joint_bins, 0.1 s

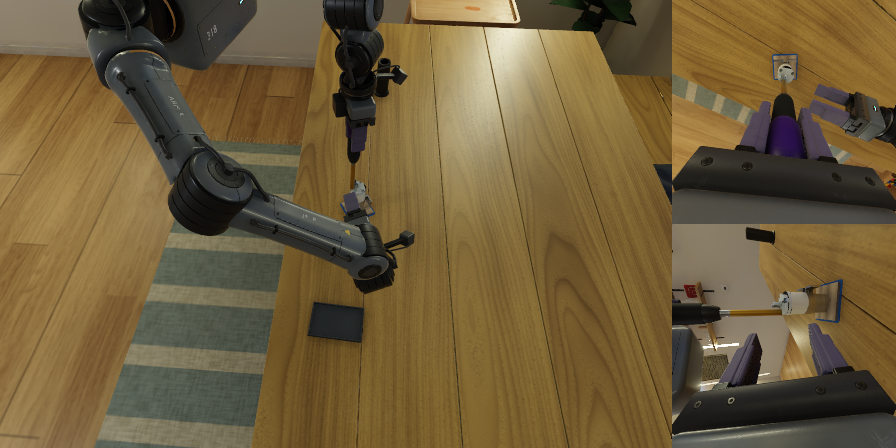R joints 77 40 -118 70 -37 74 -89, 437 -171 110, -46 83 -31, 38 -13 -92, 60. L joints 100 -4 -95 89 -85 10 37, 405 -93 249, 0 0 -100, 57 -82 0, 35. Torso joints 738. Base. Camera 617 -759 918, -21 54 -81, 93 36 0

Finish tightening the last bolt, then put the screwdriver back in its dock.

128 128 128 128 128 128 128 162 128 128 128 128 128 128 128 68 128 128 128 128
